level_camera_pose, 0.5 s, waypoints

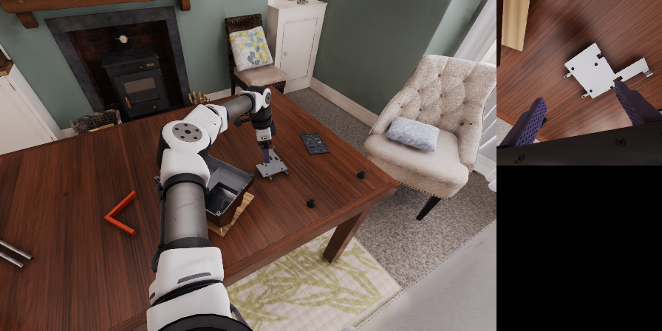R 67 574 651, 16 99 0, -4 1 100, 92. Base. Head -28 45. Camera 713, 0 71 71, 100 0 0
R517643413516599500496501600092 B500500500 E500500

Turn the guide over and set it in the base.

R520655421519598509457501590092 E501500
